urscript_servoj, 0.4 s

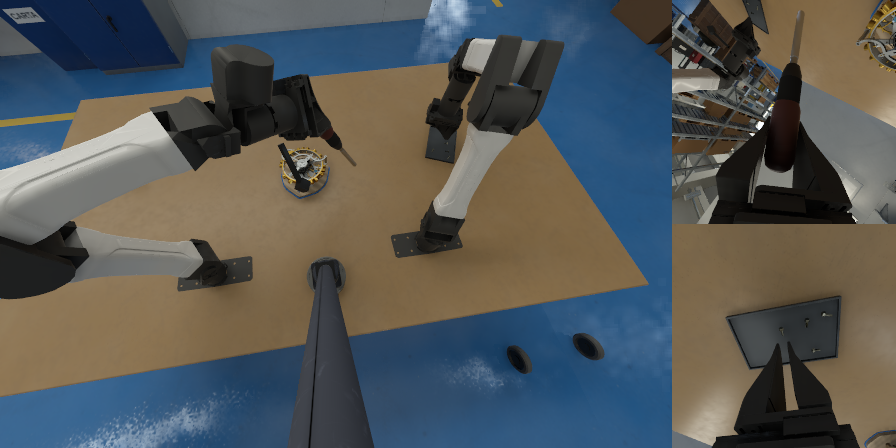R joints -20 26 91 63 90 -86, 400 -468 41, 0 0 -100, -92 39 0, 11. L joints 58 -18 114 17 102 33, 279 -35 258, 65 -66 -39, 50 75 -43, 34. Camera -103 -9 621, 38 -6 -92, -15 -99 0
servoj([-0.3416, 0.4490, 1.5930, 1.1010, 1.5728, -1.5083]) # right
rq_move(219) # right
servoj([1.0195, -0.3127, 1.9943, 0.2961, 1.7789, 0.5789]) # left
rq_move(138) # left

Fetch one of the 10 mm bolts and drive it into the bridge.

servoj([-0.3425, 0.4499, 1.6032, 1.0846, 1.5730, -1.5086]) # right
servoj([1.0204, -0.3130, 1.9953, 0.2959, 1.7808, 0.5790]) # left
rq_move(172) # left
